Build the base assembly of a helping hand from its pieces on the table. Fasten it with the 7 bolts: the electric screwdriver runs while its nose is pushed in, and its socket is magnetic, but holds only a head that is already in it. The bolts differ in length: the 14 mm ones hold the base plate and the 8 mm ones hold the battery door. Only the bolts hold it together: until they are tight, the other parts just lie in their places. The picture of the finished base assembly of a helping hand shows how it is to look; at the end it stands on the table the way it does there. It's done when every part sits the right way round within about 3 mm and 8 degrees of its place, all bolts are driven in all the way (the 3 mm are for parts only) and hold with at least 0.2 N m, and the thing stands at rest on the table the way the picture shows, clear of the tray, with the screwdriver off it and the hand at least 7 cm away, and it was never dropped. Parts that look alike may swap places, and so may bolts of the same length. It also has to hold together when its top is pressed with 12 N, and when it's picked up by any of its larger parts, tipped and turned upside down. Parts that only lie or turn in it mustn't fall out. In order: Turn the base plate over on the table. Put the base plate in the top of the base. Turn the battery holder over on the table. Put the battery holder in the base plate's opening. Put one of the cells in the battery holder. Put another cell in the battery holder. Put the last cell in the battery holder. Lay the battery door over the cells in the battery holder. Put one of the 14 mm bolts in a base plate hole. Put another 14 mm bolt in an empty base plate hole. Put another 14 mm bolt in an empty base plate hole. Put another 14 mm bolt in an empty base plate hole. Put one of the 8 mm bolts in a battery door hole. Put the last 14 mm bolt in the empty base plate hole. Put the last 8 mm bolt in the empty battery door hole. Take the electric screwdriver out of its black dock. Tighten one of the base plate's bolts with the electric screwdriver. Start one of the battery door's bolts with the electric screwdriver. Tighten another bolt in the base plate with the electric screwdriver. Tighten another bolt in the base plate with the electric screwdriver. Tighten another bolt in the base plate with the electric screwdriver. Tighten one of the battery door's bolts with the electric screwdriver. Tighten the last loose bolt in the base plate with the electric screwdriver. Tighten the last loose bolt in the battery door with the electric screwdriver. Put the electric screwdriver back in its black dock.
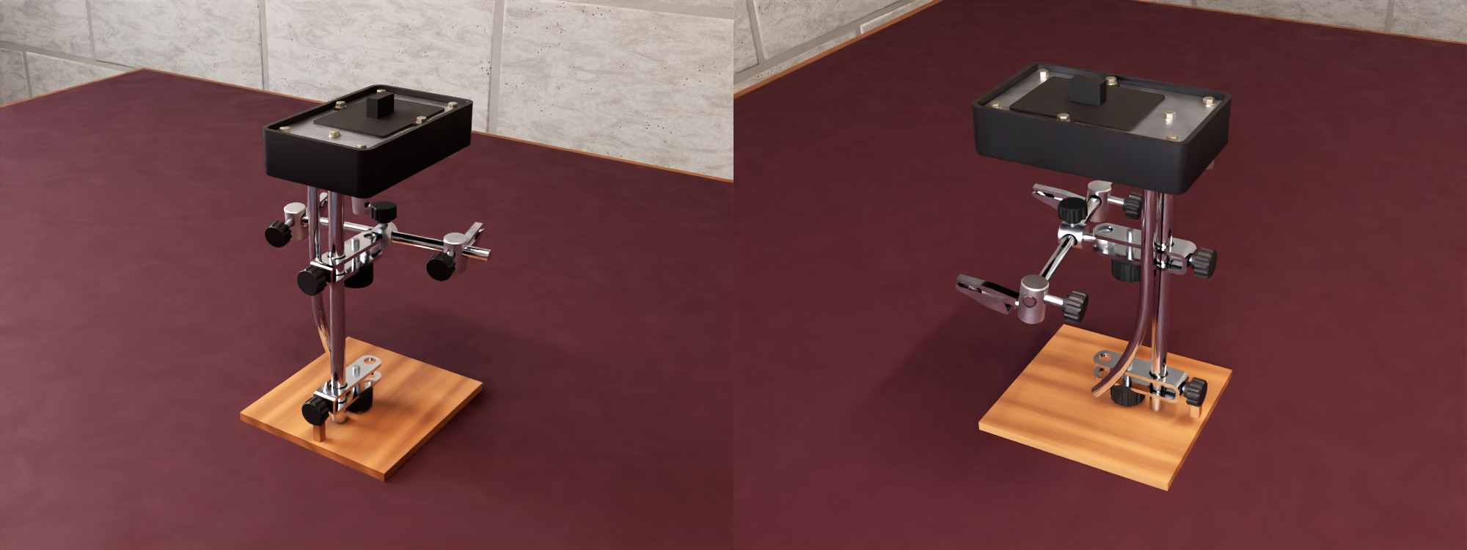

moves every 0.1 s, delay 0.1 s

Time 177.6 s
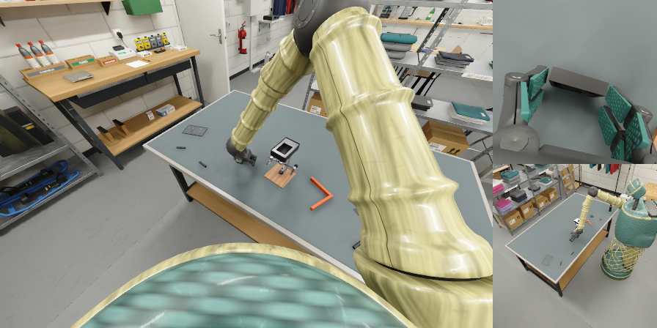C548 R500666408520583552594500465078e536512344 E503548

R497499498515500495500e494513506
R498500500509500497500
hold
hold
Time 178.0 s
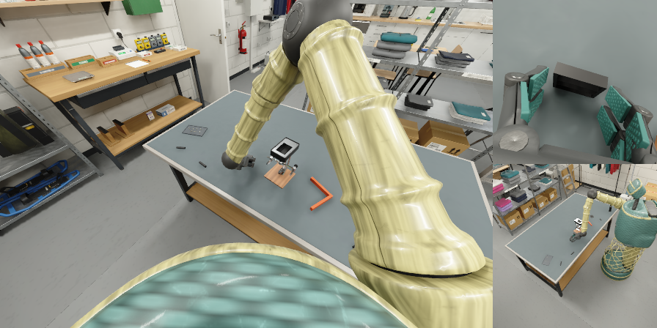C548 R499665407524571566594500465078e532516345 E503548

hold
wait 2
R500499500
hold
hold
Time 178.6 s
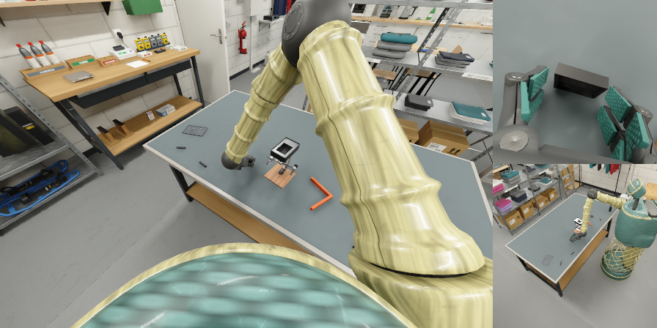C548 R499665407524571566594500465078e532516345 E503548

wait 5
R500500500500500500478
hold
hold
hold
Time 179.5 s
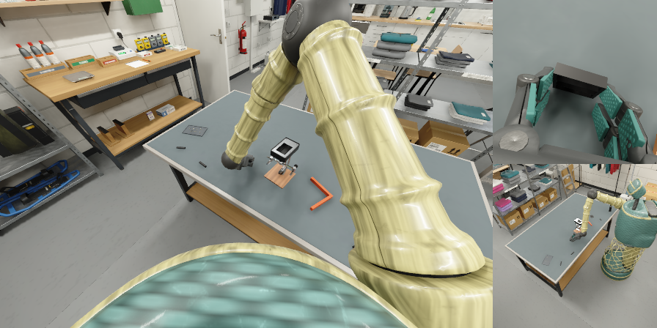C548 R499665407525571566594500465063e532516345 E503548

hold
hold
R500500500500500500490
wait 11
R500500500499500500500
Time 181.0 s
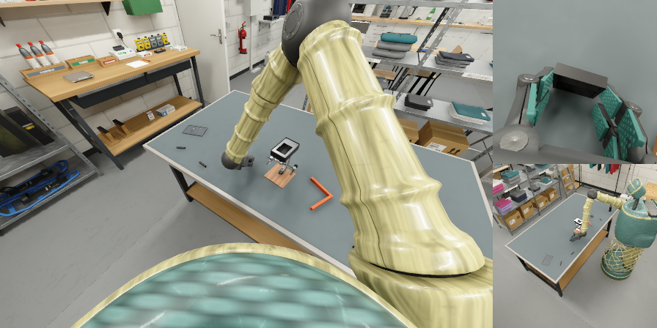C548 R499665407525571566594500465063e532516345 E503548

R500498501496501501500
R501496502491501503500
R502495503485500505500
R502494503480500508500e538491501
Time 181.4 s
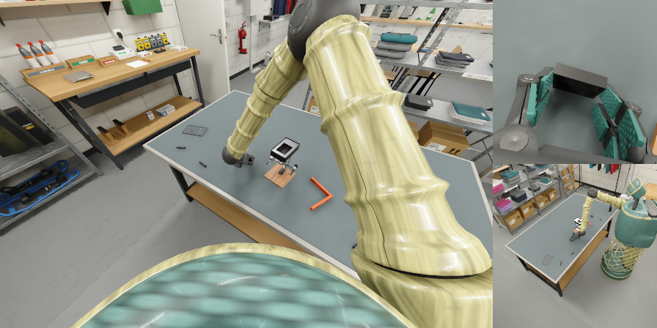C548 R500664408523577559593499464063e534514344 E503548

R501493503477500509500
R501494504475500510500e563512511
R500495503475500510500
R502497503475500510500
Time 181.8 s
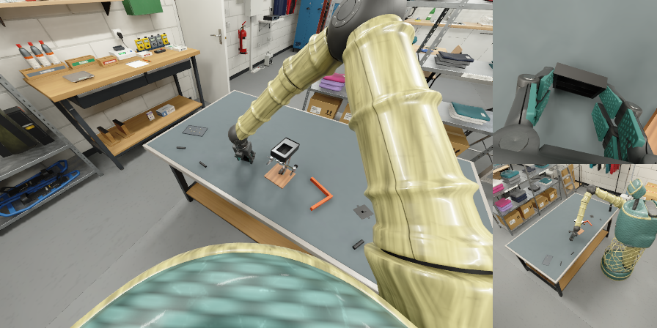C548 R500662409512595529593499464063e554514347 E503548

R502498504474500510500e563551515
R502498505474500511500
R502500504474500511500
R502500504474500510500
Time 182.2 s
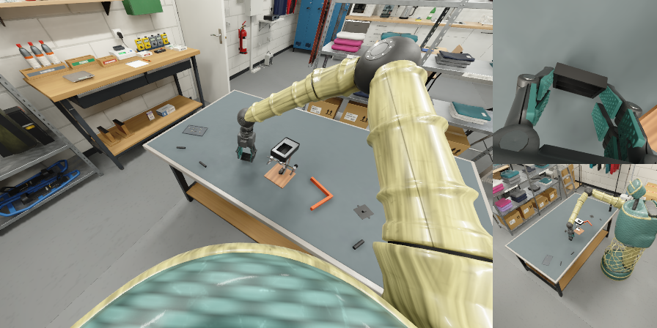C548 R501660411497600491593500464063e579533353 E503548

R502503504474500510500
R502505505474500510500
R502508504475500509500
R501510504477500509500
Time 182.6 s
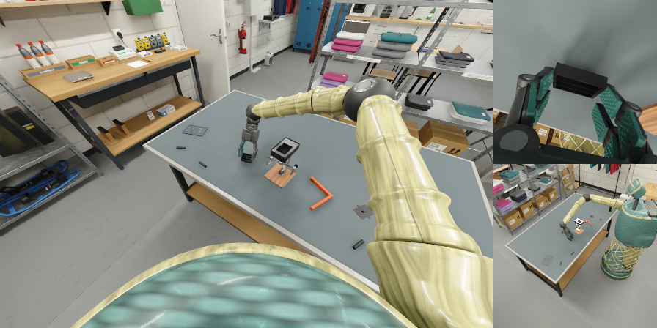C548 R502661413483587455594500465063e584555357 E503548

R500509503481500507500
R501507501486500505500
R501504500492500502500
hold
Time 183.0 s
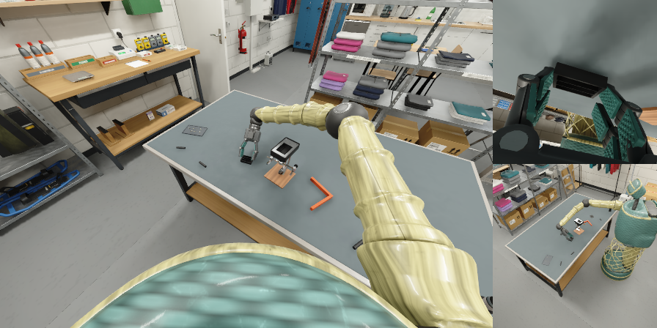C548 R502665414475571435593500464063e578573360 E503548

hold
hold
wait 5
R500504499
R500506499
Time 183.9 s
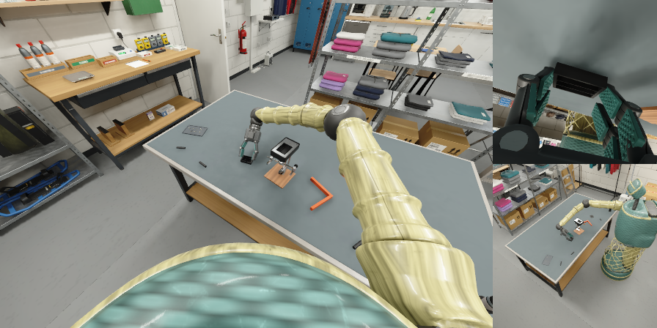C548 R502665414475571434593500464063e577575360 E503548

R500507499
R499507499499500499515
hold
hold
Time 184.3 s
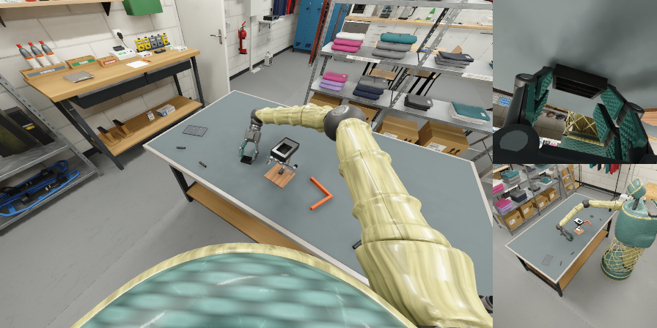C548 R502666414475570434593500464080e577576360 E503548

hold
hold
hold
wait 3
Re493490501
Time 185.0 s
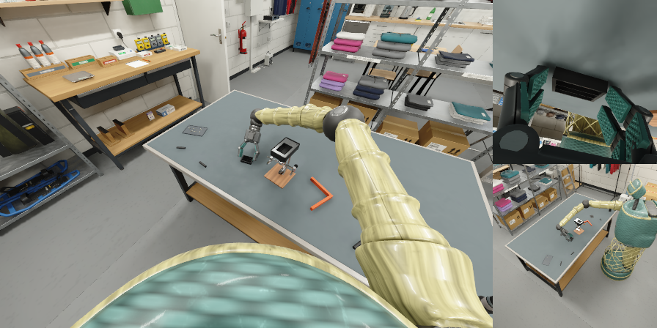C548 R502666414475571434593500464078e577576361 E503548

hold
hold
R501501500
hold
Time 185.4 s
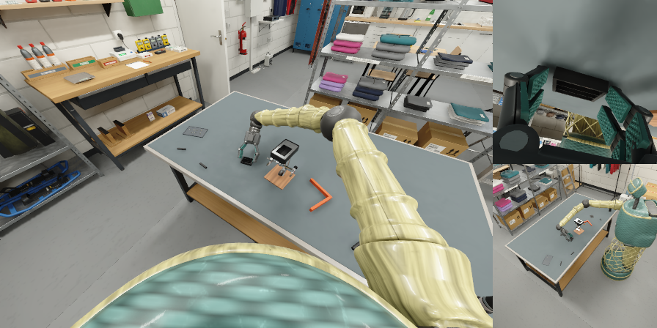C548 R502669414475571434593500464078e575576361 E503548

hold
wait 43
R501499501
R501492504
R502484507503500499503
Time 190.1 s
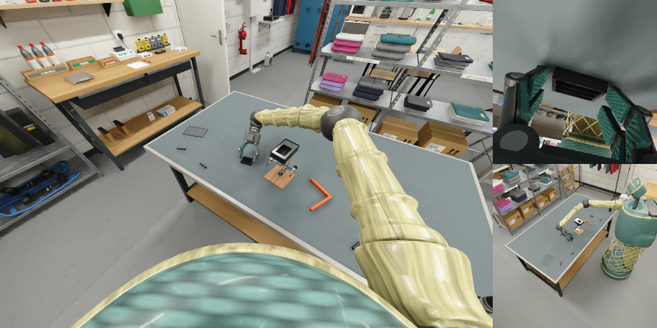C548 R502668414475570434594500465078e575576361 E503548

R501480506509499497500
R500481503515500494507
R499486498521500492500
R499489495524500491504
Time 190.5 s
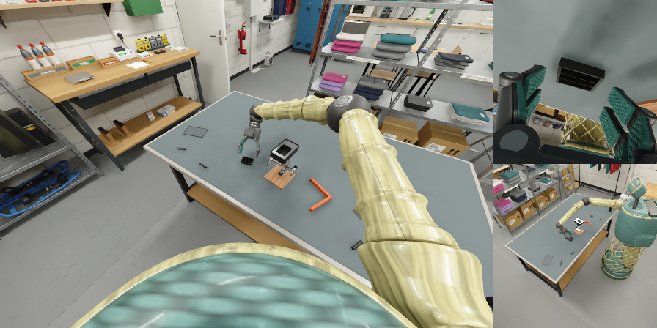C548 R503661417479579443594500465085e577565360 E503548

R499491494525500490500
R498492494526500490503e500445487
R498497494525500491500
R499503495522500492500
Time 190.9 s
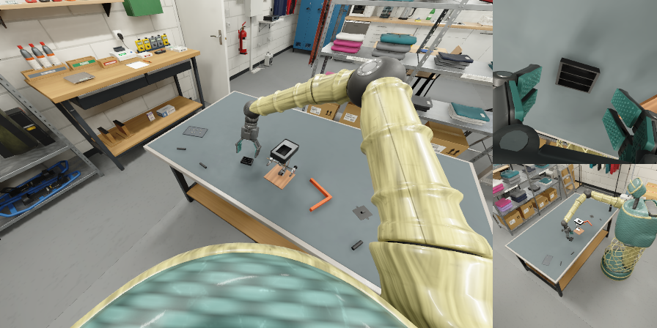C548 R502658414492597477594499465094e580541355 E503548

R499510497515500494500
R499514499507500497500
R500511500503500499500
hold
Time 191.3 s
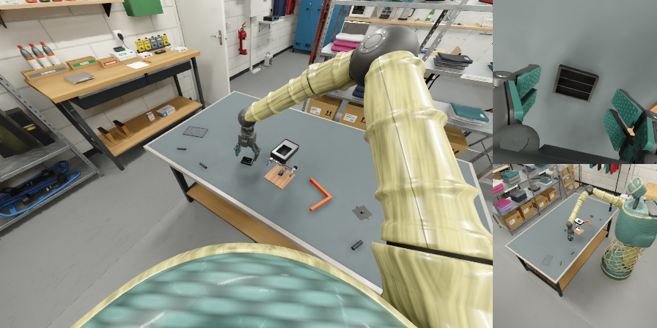C548 R502662413500600499593500464093e574529352 E503548

hold
hold
hold
hold
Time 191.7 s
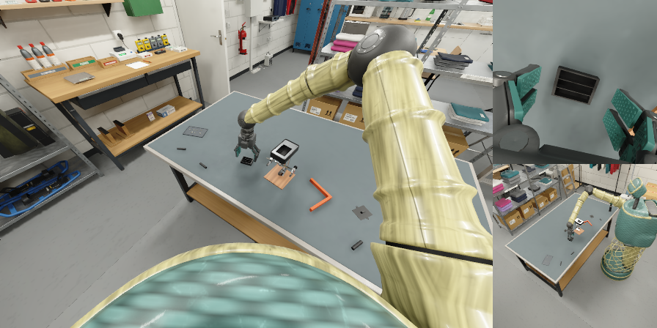C548 R502662413500600501593500465093e573529352 E503548

hold
R500499500
hold
hold
hold
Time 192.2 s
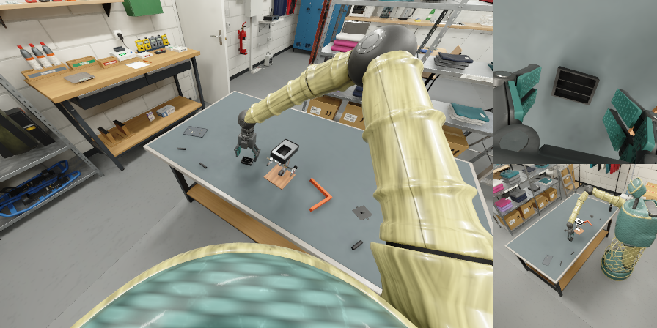C548 R502662413500600501594500465093e573529352 E503548

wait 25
R500501500500500500483
R500507499
R499513499499499500500
R499514499
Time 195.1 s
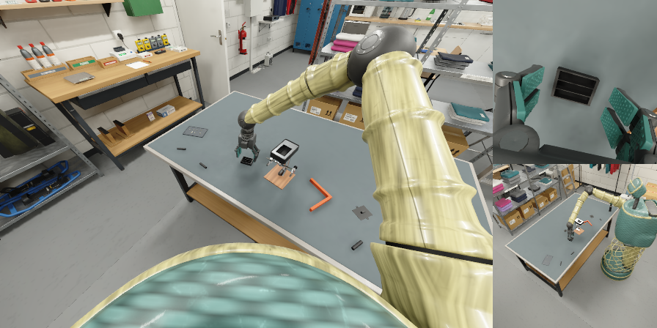C548 R502664413500600501593500465076e573529353 E503548

R500512499
R501506499
hold
hold
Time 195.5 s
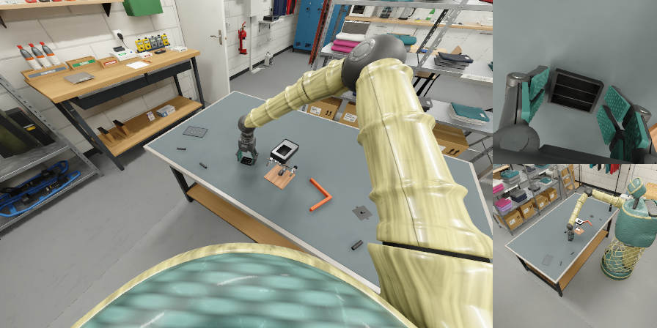C548 R502669412500600500594500465076e572533354 E503548

hold
Re492494498
hold
hold
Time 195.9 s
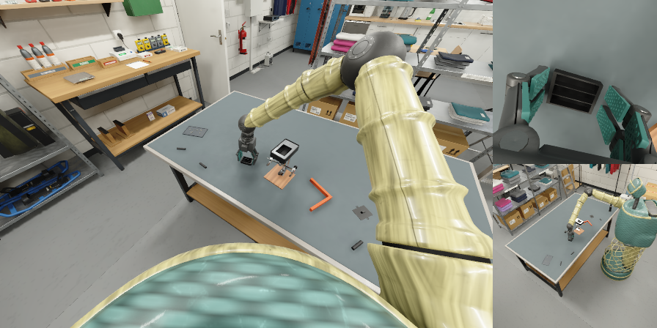C548 R502668413500600500594500465076e570531353 E503548

hold
R500501500
hold
hold
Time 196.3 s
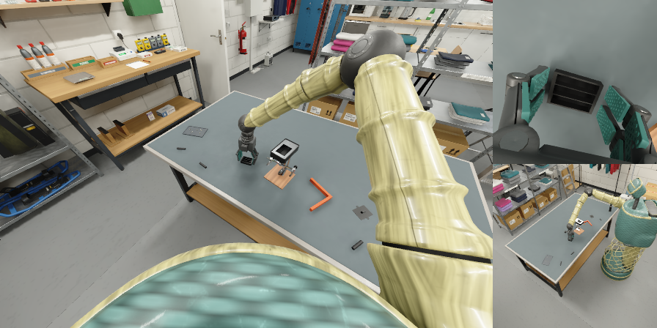C548 R502668413500600500594500465076e570531353 E503548

hold
hold
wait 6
R500500500500500500479
hold
